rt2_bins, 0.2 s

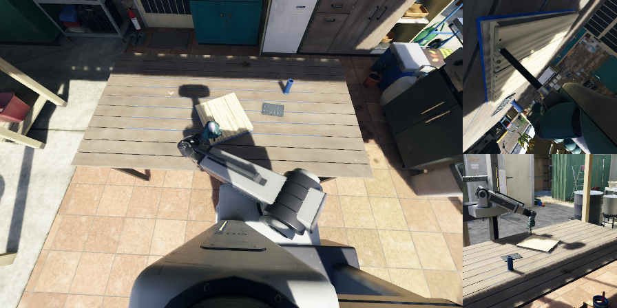R 440 228 138, 17 -98 -7, 96 18 -20, 0, tips 35 65 101, 18 32 74, 5 29 74, -8 26 68, -20 27 70. Base. Camera 8 174 884, 36 1 -93, 3 -100 0

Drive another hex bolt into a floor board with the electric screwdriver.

0 128 128 128 128 128 128 255 128 128 128 128 128 128 128 128 128 128 128 128 128 128 128 128 128 128
